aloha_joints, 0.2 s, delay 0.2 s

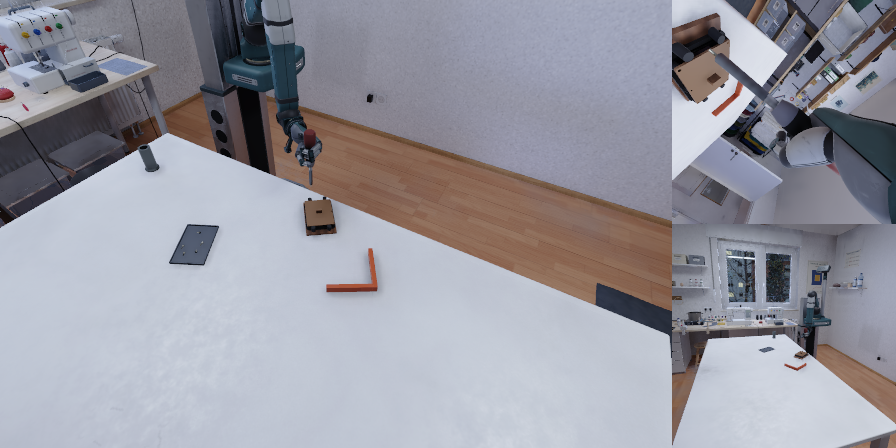R joints 41 50 125 -87 -86, 479 -406 189, 21 -98 -2, 98 21 7, 0, tips 35 64 103, 20 39 66, 5 39 65. Torso joints 641. Base. Camera 942 -1101 780, -31 63 -71, 89 46 2
[0.715, 0.878, 2.188, -1.522, -1.507, 0.00, 0.035, 0.064, 0.103, 0.020, 0.039, 0.066, 0.005, 0.039, 0.065, 0.641, 0.000, 0.000, 0.000]

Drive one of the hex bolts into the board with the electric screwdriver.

[0.768, 0.922, 2.075, -1.447, -1.501, 0.00, 0.034, 0.066, 0.102, 0.021, 0.047, 0.058, 0.005, 0.047, 0.058, 0.641, 0.000, 0.000, 0.000]
